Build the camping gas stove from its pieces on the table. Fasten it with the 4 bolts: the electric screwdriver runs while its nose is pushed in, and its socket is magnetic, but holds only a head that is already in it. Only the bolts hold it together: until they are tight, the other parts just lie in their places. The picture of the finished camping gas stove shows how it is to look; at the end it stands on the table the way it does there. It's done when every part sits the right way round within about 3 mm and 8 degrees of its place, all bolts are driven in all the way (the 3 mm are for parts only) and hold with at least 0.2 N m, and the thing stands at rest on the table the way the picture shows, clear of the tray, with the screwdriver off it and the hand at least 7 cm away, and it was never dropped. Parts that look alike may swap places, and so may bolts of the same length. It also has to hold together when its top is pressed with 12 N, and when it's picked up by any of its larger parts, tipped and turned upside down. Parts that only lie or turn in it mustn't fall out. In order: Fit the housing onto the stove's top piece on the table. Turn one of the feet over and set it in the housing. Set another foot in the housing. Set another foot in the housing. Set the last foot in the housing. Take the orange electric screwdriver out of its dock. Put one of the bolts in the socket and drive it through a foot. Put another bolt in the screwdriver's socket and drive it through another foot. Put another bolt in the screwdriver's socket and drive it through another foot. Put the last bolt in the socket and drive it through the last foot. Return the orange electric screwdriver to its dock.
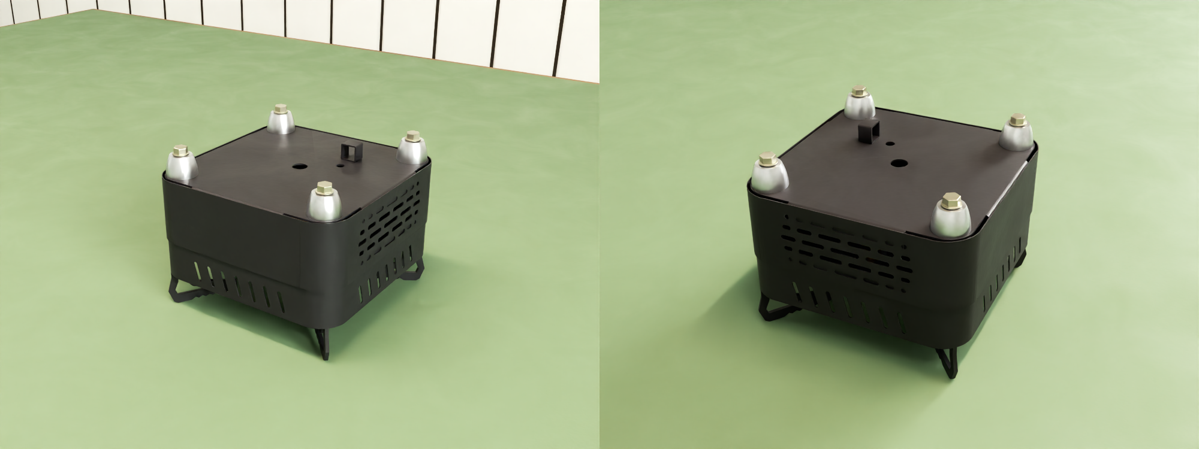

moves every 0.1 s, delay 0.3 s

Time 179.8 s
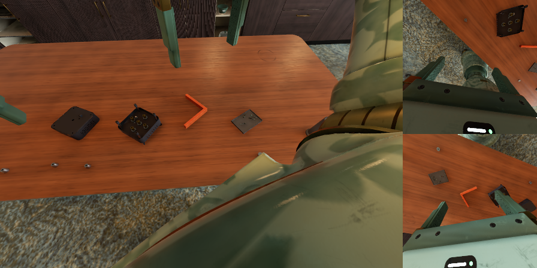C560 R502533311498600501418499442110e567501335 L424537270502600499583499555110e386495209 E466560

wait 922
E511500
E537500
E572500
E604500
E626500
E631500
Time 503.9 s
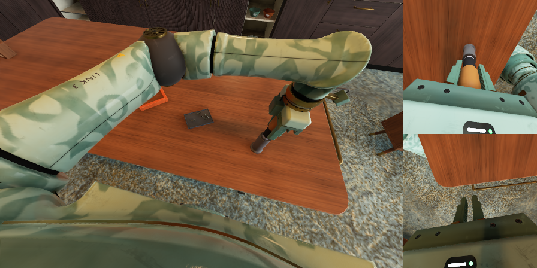C560 R619555296502600501514498599012e636525230 L555586306498600500473499404035e483535314 E514560

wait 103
L500497498
L499489498
L499477498
L499463500
L500454500
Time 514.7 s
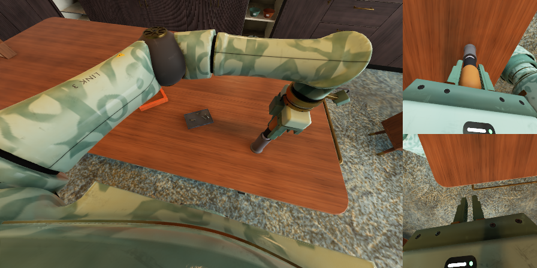C560 R619555296502600501514499599012e636525230 L555585305498600500473499404034e483534314 E514560

L501450500e502470495
L501454500
L500465499
L499477499
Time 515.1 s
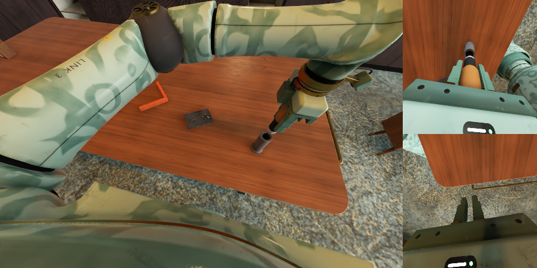C560 R619555296502600501514498599012e636525230 L555572305498600499473499404034e483525313 E514560

L499489500
L500496500
hold
hold
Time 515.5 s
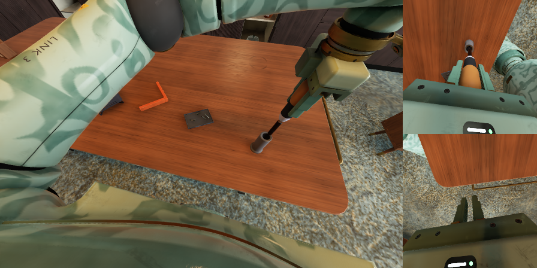C560 R619555296502600501514498599012e636525230 L555557305498600499473499404034e484516311 E514560

hold
hold
B500501500
B500508500
B500520500
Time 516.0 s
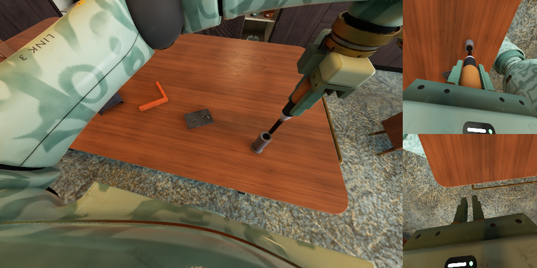C560 R619554296502600501514498599012e636525230 L555557305498600499473499404034e484516311 E514560

B500532500
L496497501500500499500 B499543500
L498498500 B499553500
B500560500
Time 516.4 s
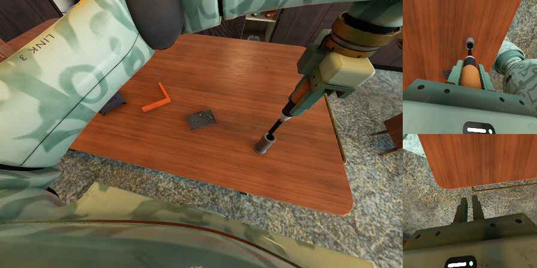C560 R612558296502600501513498599012e630528230 L548561305497600499474499403034e478519310 E514560

B500565500
B499567500
B499566500
B500563500
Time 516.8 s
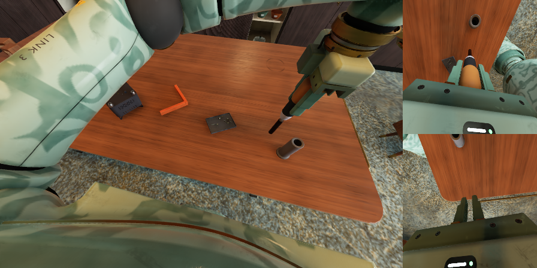C560 R610557296502600501513498599012e627527230 L546559305498600499474499404034e475518310 E514560

B500558500
B499549500
B499539500
B500527500
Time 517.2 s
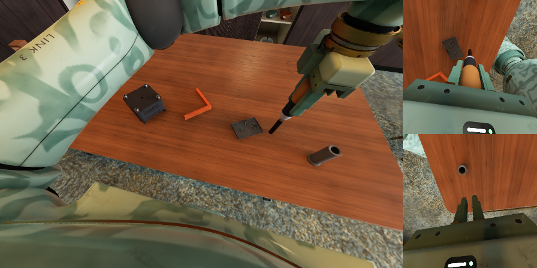C560 R616557295502600501512498599012e634527229 L552560303498600499474499403034e481518308 E514560

B500515500
hold
hold
hold
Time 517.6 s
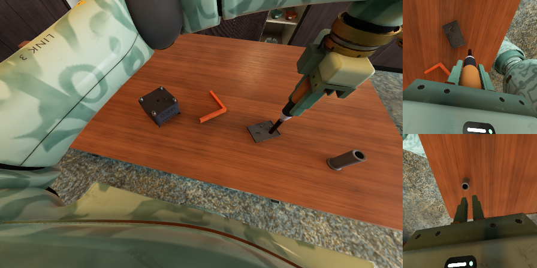C561 R616558295502600501512498599012e635528229 L552560303498600499475499403034e482519307 E514560

hold
hold
hold
hold
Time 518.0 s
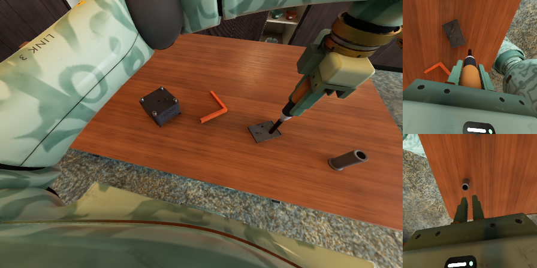C561 R617558294502600501512498599012e634528229 L552560302498600499475499403034e481519307 E514560

hold
hold
hold
hold
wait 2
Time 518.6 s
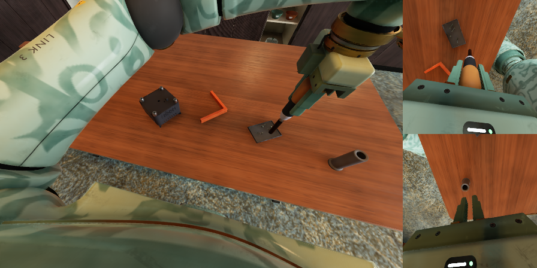C561 R617558294502600501512498599012e634528229 L552560302498600499475499403034e482519307 E514560

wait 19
R497501500500504500500 L494498502
R493505502500509500500 L487496507
R487509505500517500500 L475494514
R482514508500525500500 L464493519
R478517508500531501500 L456492522
R477518508500533501500 L452490524
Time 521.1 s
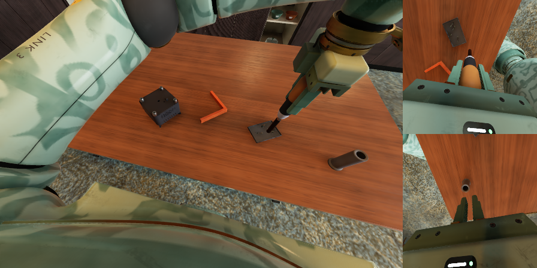C561 R615560295502600501521499598012e634529230 L549560304498600499475499403034e476519310 E514560

R476519508500534501500 L451489525
R475519508500534500500 L452489526e455499510
R475519509500535500500 L452490526
R476519509500535501500 L453490526500500501500
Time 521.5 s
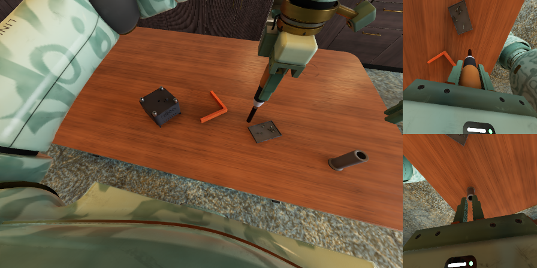C561 R606567298501600500561499579012e633535236 L531557314499600500475499403034e457517316 E514560

R476520509500534501500 L454489525
R476519508500534501500 L457488524
R476518508500535501500 L465490520
R476518508500535501500e492512515 L475493514
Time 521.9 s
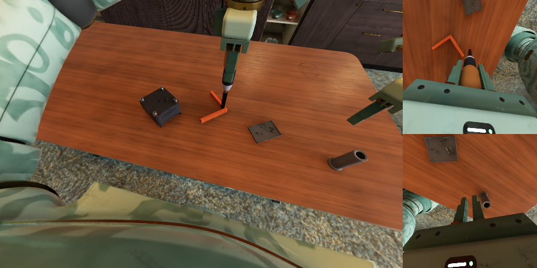C561 R598575302501600499589500545012e631540241 L513554323498600499475499403034e443517318 E514560

R476519508499534501500 L487495507
R477518508499534501500 L495497502
R477518508499535501500e490513515 L499498500
R477519508500535500500
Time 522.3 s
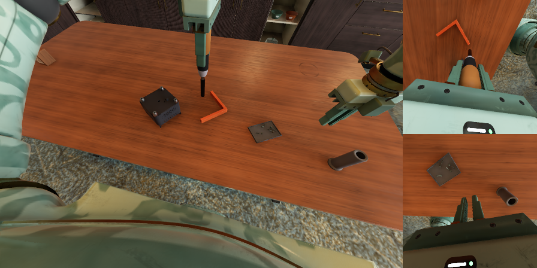C561 R586584306499600499600501491012e627548249 L498550332498600499475499403034e430516318 E514560

R476518509500534500500e488511515
R476518510499534501500e488509515
R476517510499535501500e487508515
R477517510499535501500e487510515
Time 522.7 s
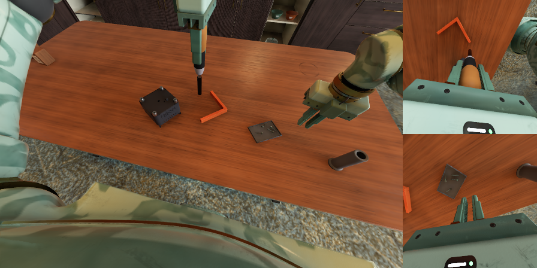C561 R576592309497600498583501444012e622554256 L497550332498600499475499403034e430516317 E514560

R477517509499534501500
R476518507499534501500e486510513
R477517507499533501500e487505512
R479515508499531501500e487503512
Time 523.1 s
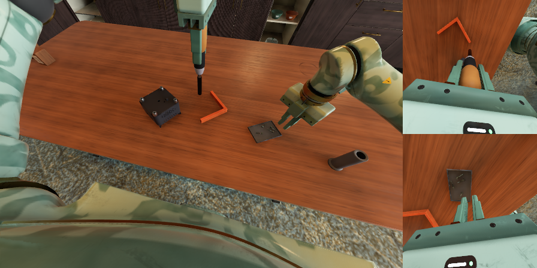C561 R568598313495600499551501414012e618557261 L497550332498600499475499403034e430516317 E514560

R483513507499525501500
R488509504500517500500
R493505501500510500500
hold
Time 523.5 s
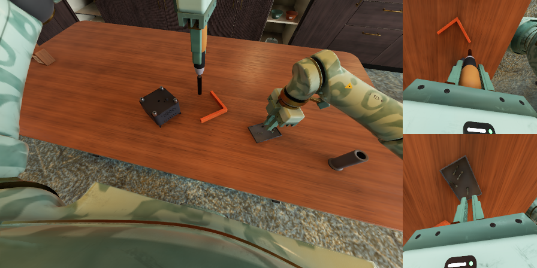C561 R558606316494600499506499400012e612560266 L497550332498600499475499403034e430516317 E514560

hold
hold
hold
hold
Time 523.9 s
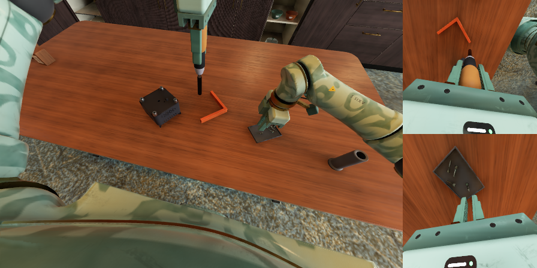C561 R554609318493600499488499401012e609562268 L497550332498600499475499403034e430516317 E514560

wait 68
R500501500
R502507500
R504513499
R505519499
R505520500500499500500
R503517499e502503496
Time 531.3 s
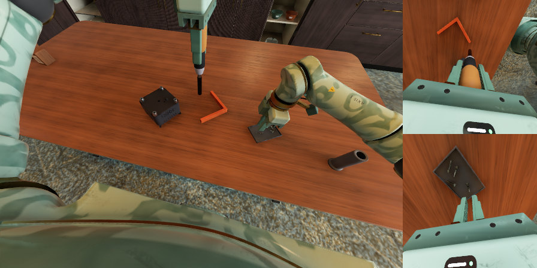C561 R555611318493600500489499401012e609564267 L497550332498600499475499403034e430516317 E514560

R502511499
R500507499e502498499
R500506499
R500503500
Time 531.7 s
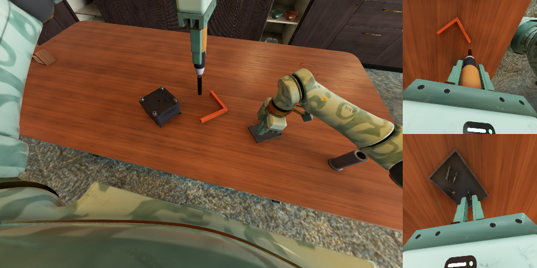C561 R557618318493600499490498401012e609566265 L497550332498600499475499403034e430516317 E514560

hold
hold
R500499499501500500488
hold
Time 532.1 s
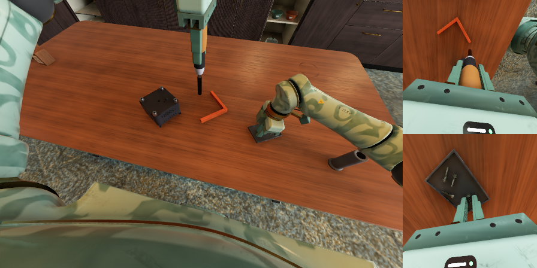C561 R557621318493600499490499401012e609566265 L497550332498600499475499403034e430516317 E514560

hold
hold
hold
hold
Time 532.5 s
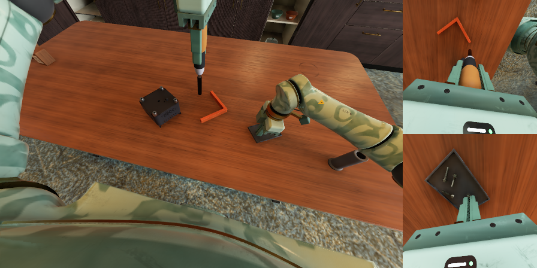C561 R557621318493600500490499401003e610566265 L497550332498600499475499403034e430516317 E514560

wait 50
R499495500
R499488500500499501500
R494481501502493503500
R488478502505484507500
R482480504508477510500
R478487504510473511500
R476492504512472511500
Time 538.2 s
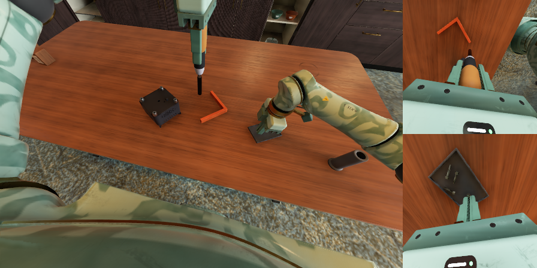C561 R556616318491600501494500400003e610564265 L497550332498600499475499403034e430516317 E514560

R476492504513471511500
R477491504515472511500
R477491504517473510500
R477492503518473509500
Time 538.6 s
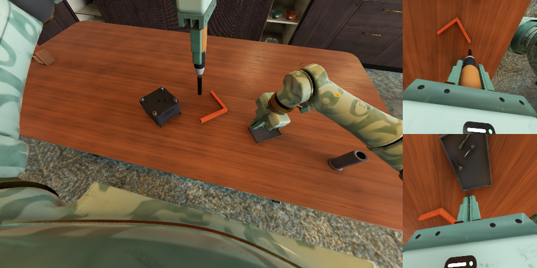C561 R546610320473596509534518408003e611565264 L497550332498600499475499403034e430516317 E514560

R477492503519474508500
R477491503521475508500
R477490504522475508500
R478491504523476507500
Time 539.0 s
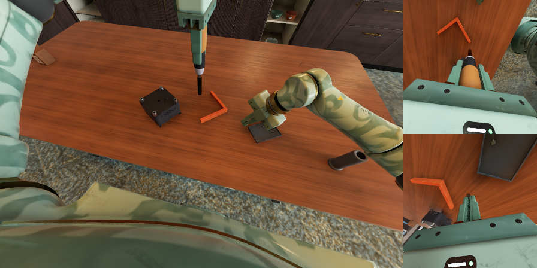C561 R538607322457589515560540431003e611568262 L497550332498600499475499403034e430516317 E514560

R478491504524478507500
R477490503526479506500
R477490503527480505500
R477490503527481505500
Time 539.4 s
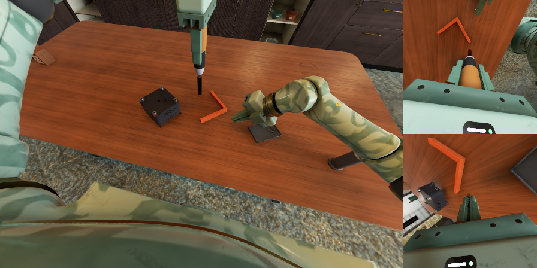C561 R527603324439576523573565477003e611573259 L497550332498600499475499403034e430516317 E514560

R477489503528482505500
R478489504529484504500
R479489504530485503500
R479490504531487503500
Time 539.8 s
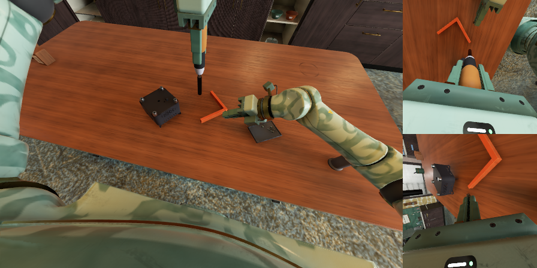C561 R517599326426560530567570525003e608578257 L497550332498600499475499403034e430516317 E514560

R480489504532488503500
R480489503532490503500
R479489502532491503500
R480490502531493502500
